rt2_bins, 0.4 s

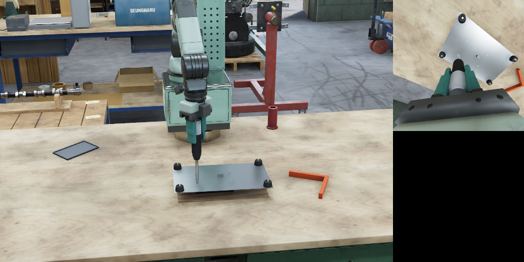R 508 -51 202, 0 0 -100, -66 75 0, 31. Camera 2013 -197 838, -92 9 -38, 10 99 -2

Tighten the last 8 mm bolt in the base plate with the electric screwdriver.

0 128 128 126 128 128 128 255
